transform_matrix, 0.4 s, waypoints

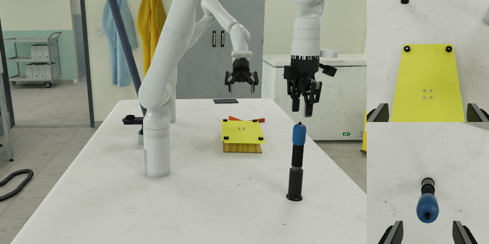R 489 -526 1043, 1 0 -100, 27 -96 0, 58. L 403 63 974, -5 -67 -74, -100 8 0, 85. Camera 166 -1569 1303, -1 96 -28, 100 1 -1
right matrix: 0.962 0.273 0.007 0.489 0.273 -0.962 0.004 -0.526 0.008 -0.003 -1.000 1.043; gripper: 0.058
left matrix: -0.058 -0.997 -0.052 0.403 -0.739 0.078 -0.669 0.063 0.671 -0.001 -0.742 0.974; gripper: 0.085

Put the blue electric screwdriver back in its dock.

right matrix: 0.962 0.273 -0.001 0.490 0.273 -0.962 -0.002 -0.525 -0.002 0.002 -1.000 1.055
left matrix: -0.059 -0.997 -0.051 0.404 -0.742 0.078 -0.666 0.063 0.668 -0.001 -0.744 0.974
